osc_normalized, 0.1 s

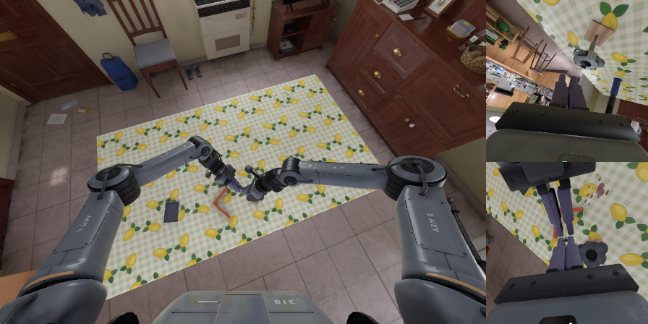R 365 -12 226, -2 51 -86, 86 -43 -27, 6. L 379 23 213, -49 -60 -64, 86 -43 -25, 9. Base. Head 0 69. Camera 216 0 984, 36 0 -93, 0 -100 0

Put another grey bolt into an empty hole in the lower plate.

[-0.001, -0.020, 0.028, -0.014, 0.021, -0.034, 1.00, 0.012, 0.054, 0.009, 0.000, -0.035, -0.021, 0.79, 0.000, 0.000, 0.000, 0.000, 0.000]
